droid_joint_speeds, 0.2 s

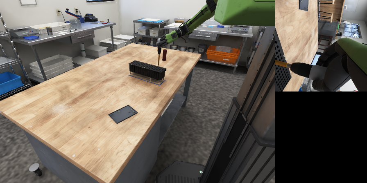R joints -33 67 46 64 -13, 313 -644 286, 80 -31 -51, 37 93 1, 28, tips 15 24 124, 24 67 126, 7 66 126, -10 43 56. Torso joints 917. Base. Camera 273 519 606, 15 -83 -54, -98 -18 0

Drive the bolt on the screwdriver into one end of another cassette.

[0.02, -0.04, 0.01, -0.08, 0.01, 0.87, 0.000, 0.000, 0.000, 0.000, 0.000, 0.000, 0.000, 0.000, 0.000, 0.000, 0.000, 0.000, 0.000, 0.000, 0.000, 0.00]
